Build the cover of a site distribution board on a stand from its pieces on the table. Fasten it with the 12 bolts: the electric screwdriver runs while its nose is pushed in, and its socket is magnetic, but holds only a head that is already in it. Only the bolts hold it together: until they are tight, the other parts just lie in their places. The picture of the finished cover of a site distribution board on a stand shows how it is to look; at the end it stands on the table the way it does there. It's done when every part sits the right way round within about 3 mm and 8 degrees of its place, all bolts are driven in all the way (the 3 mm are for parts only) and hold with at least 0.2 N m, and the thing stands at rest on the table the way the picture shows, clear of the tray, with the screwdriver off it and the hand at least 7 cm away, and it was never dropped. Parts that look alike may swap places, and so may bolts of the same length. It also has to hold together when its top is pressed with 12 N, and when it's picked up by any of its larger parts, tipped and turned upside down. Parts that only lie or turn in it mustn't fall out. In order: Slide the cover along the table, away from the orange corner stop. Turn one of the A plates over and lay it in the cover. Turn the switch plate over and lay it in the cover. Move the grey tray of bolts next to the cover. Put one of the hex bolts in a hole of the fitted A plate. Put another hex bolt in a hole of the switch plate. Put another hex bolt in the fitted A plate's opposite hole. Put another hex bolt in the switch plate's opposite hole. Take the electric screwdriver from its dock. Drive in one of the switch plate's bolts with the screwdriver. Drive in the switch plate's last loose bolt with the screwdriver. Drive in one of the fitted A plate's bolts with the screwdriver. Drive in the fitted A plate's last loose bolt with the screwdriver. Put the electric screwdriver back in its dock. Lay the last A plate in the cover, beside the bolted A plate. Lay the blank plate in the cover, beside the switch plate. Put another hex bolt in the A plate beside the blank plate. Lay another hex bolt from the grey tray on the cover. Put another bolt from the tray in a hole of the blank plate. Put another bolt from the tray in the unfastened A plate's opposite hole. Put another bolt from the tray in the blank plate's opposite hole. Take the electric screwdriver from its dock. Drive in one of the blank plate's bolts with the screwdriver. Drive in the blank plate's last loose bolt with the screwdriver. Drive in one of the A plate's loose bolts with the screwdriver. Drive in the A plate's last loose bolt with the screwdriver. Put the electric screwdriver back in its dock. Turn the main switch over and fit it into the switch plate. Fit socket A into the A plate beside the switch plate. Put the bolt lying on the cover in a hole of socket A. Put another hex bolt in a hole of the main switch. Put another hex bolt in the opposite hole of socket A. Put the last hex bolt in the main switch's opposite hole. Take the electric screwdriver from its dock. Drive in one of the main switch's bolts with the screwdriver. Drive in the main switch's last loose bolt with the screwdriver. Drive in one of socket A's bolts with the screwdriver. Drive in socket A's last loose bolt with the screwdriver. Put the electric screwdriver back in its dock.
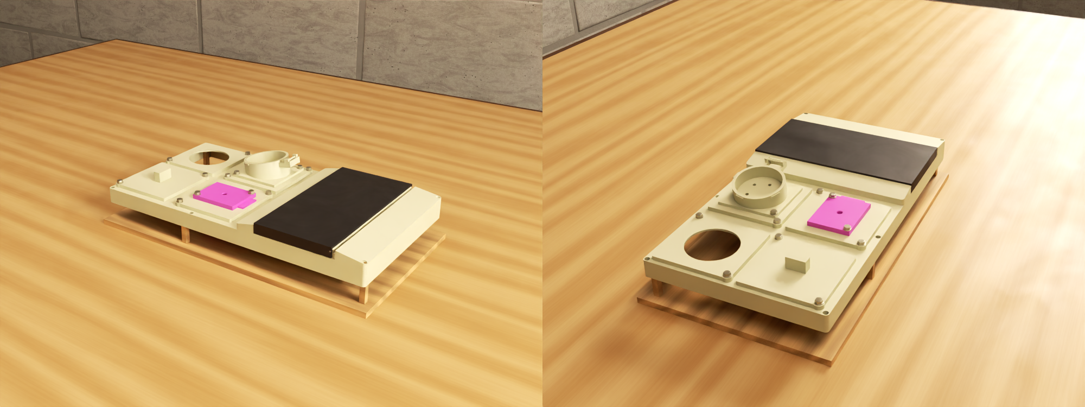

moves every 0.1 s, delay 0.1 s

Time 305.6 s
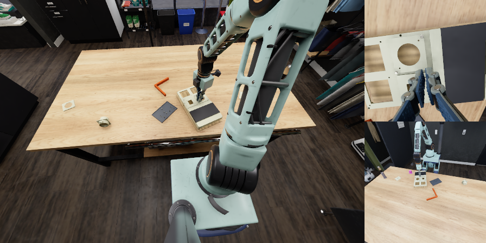C560 R527645373499600500555500416005e541511314

hold
hold
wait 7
R500501500
R500502500
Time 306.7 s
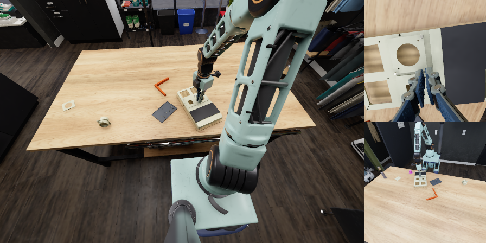C560 R527646373499600500555500416005e541512315

R500504500
R500505499
R500504499
R500503500
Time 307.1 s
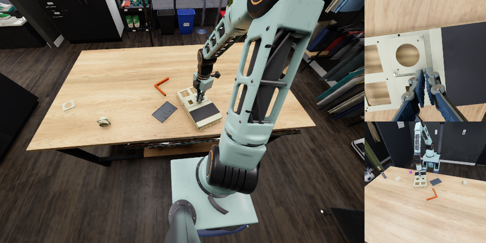C560 R527648373499600500555500416005e541512316

R500503500
R500503500
R501503500
hold
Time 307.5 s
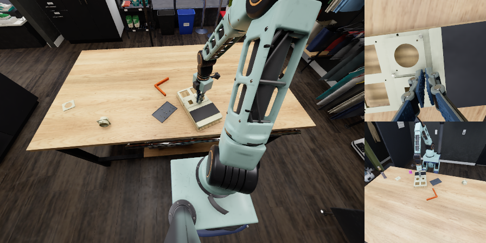C560 R527649373499600500555500416005e541513316

R500502500
R499502500
R499502500
R500500500
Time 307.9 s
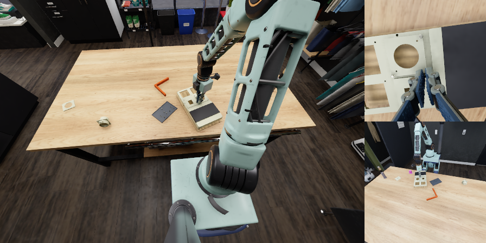C560 R527650373499600500555500416005e541513317

hold
hold
hold
hold
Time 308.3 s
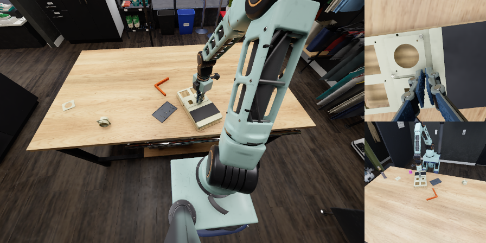C560 R527650373499600500555500416005e541513317

hold
hold
hold
hold
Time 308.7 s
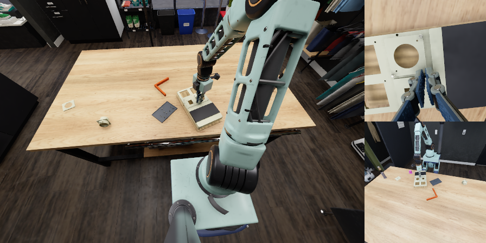C560 R527650373499600500555500416005e541513317

hold
hold
hold
R500500500500500500514
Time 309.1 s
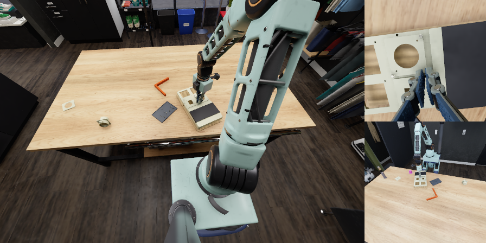C560 R527650373499600500555500416005e541513317

R500500500500500500505
hold
hold
R500499500500500500507
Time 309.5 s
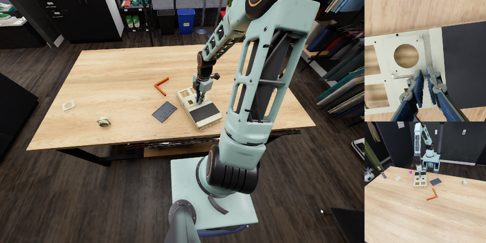C560 R527650373499600500555500416012e541513317

R500494500
R500489501500500500512
R500487501
R500489500
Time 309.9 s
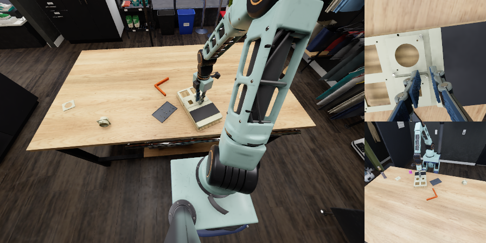C560 R527647373499600500555500416027e541512315

R499494500
hold
hold
hold
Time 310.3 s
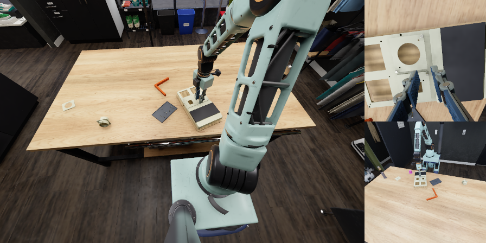C560 R527644373499600500555500416026e541511314

hold
hold
hold
hold
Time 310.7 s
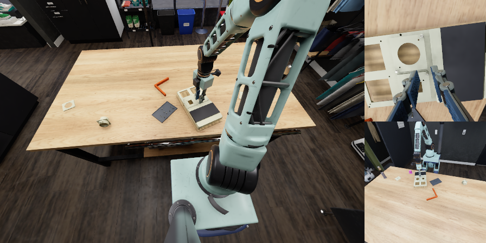C560 R527644373499600500555500416026e541511314

hold
hold
hold
hold
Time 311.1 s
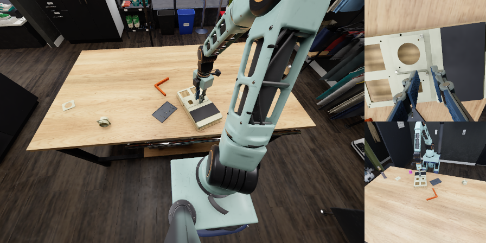C560 R527644373499600500555500416026e541511314

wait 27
R500499500
R500496500
R501492500500501500504
R504487500500503500500
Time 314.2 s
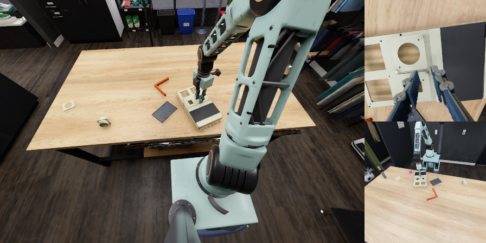C560 R527644373499600500555500416026e541511313

R508486501500508500506
R514490502500516500500
R519494503500523500506
R522498503500527501500
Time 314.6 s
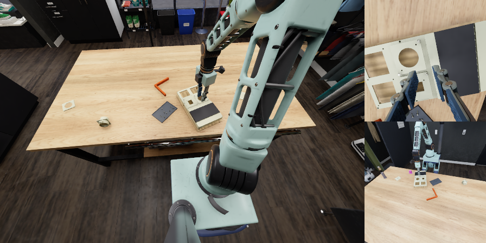C560 R531638374499600500543500410032e541509310

R525500504500530500504
R526500504500530500500
R526500504500531500505
R527500503500531500500
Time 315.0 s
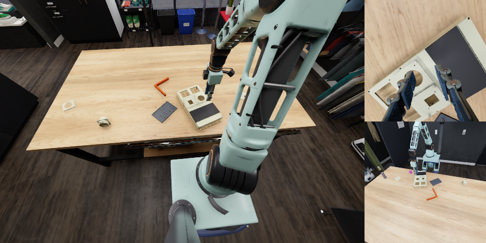C560 R541638375499600500501500400042e543509310

R526500504500530500504
R525499504500530500500
R526498503500530499504
R526498504500530499500
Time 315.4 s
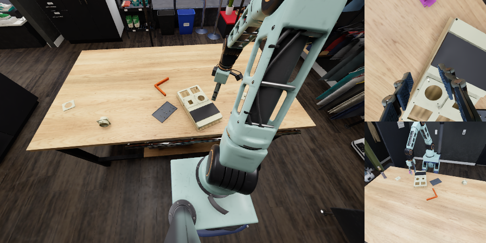C560 R552638377499600501455500411053e544510311

R525499504500530500504
R526500504500530500500
R526500504500530500503
R526499505500530500500
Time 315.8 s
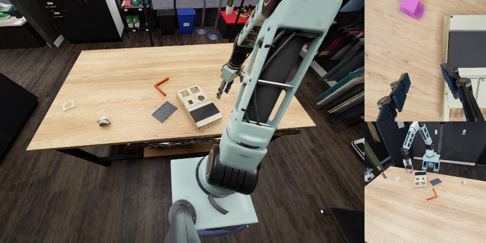C560 R563637379499600501420500440064e545511313

R526500504500530500500
R527499504500530500500
R527499504500530499500
R526500504500530499500
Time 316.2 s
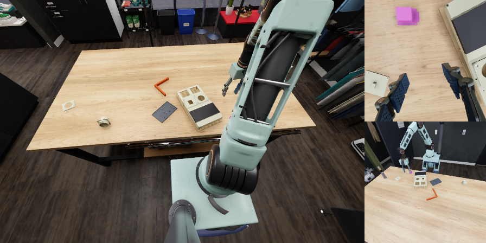C560 R574637381499600501403500477069e547514316

R524500504500529500500
R523500505500527500504
R519499504500523500500
R513500503500515499500
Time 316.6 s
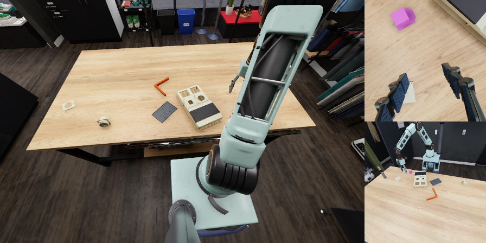C560 R586637384500600500404500527069e549517320

R507500501500508499500
R502500500500503500500
R501500500500501500497
hold
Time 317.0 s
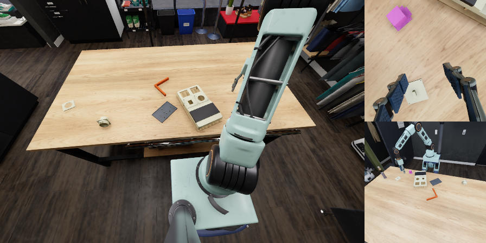C560 R590637384500600500409500541073e550519322

hold
hold
hold
hold
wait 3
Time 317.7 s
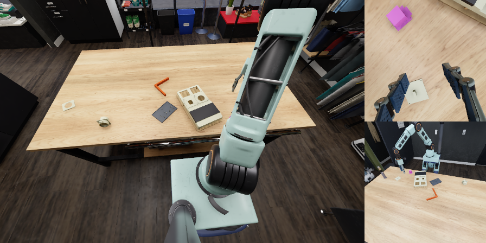C560 R590637384501600500409500541070e550519322

hold
B500498500
B500494500
B500489500
B500484500
B500480500
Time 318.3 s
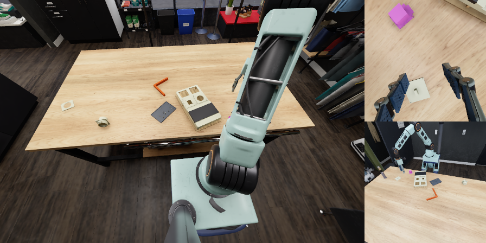C560 R590637384501600500409501541070e550519322

B500476500
B500473500
R500500500 B500469500
B500467500
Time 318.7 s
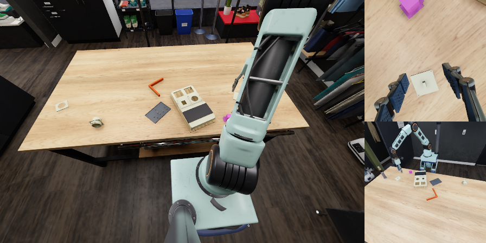C560 R590636384501600500409501541070e550519322

B500465500
B500464500
B500463500
B500462500
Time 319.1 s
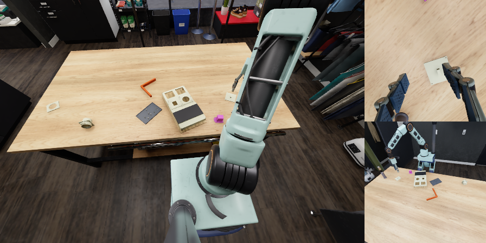C560 R590637384501600500409500541070e550519322

B500464500
B501465500
B501466500
B500469500
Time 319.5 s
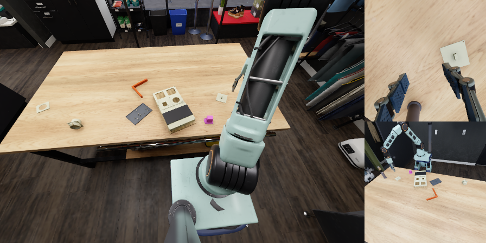C560 R590636384501600500409500541070e552519322

B500472500
B500475500
B500478500
B500483499
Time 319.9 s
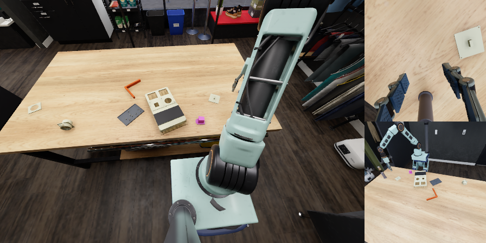C560 R590637384500600500409500541070e550519322

B500488499
B500492500
hold
hold
